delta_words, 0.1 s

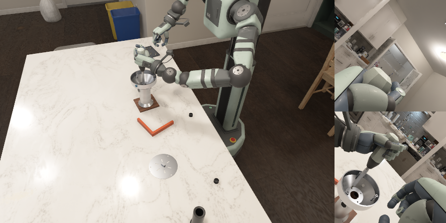R -39 571 1039, -9 97 -22, -86 -19 -48, 6, tips 15 26 90, 15 53 92, 5 37 62, -8 34 56. L -136 523 948, -34 -22 92, 91 17 38, 0, tips 31 -50 88, 17 -30 66, 5 -27 62, -7 -24 59. Base. Camera 1613, 0 70 71, 100 1 0

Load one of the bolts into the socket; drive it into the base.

R right 0 close 1t500500500i500500500m500500500r500500500 L left 1 down 1 away 2 tipaway 0t498489493i500494477m500491483r500489482 B500500500
